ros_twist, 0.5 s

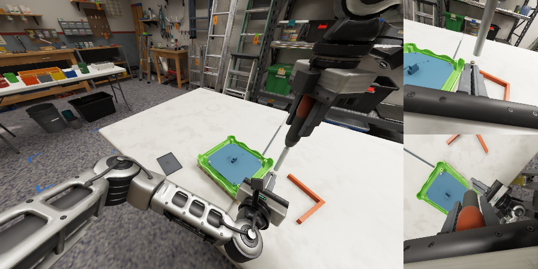R 350 -249 316, 0 0 -100, -100 0 0, 35. L 345 -242 129, 70 -70 -12, -71 -71 0, 3. Base. Head -6 38. Camera 126 -9 484, 78 -8 -62, -10 -99 0

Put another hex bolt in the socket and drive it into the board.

right_twist: {linear: {x: 0.001, y: 0.007, z: -0.032}, angular: {x: 0.00, y: 0.00, z: 0.00}}
right_gripper: {position: 0.000}
left_twist: {linear: {x: 0.000, y: 0.000, z: 0.000}, angular: {x: 0.00, y: 0.00, z: 0.00}}
left_gripper: {position: 0.005}
cmd_vel: {linear: {x: 0.000, y: 0.000}, angular: {z: 0.000}}
head: {pan: 0.00, tilt: 0.00}
